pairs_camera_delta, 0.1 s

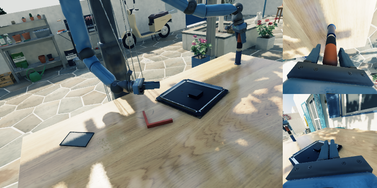R 83 -47 911, 97 -4 -24, -19 51 -84, 8. L 720 -389 1270, 40 79 47, -5 -49 87, 60. Base. Camera 1342, -16 -86 -49

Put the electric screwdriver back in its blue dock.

R: position x=+0 y=+0 z=+0 rotation rx=+0.0 ry=+0.0 rz=-0.1 grip=+1 | L: position x=+0 y=-2 z=+0 rotation rx=-0.1 ry=+0.0 rz=+0.0 | base forward=+0 left=+0 turn_left=+0.0
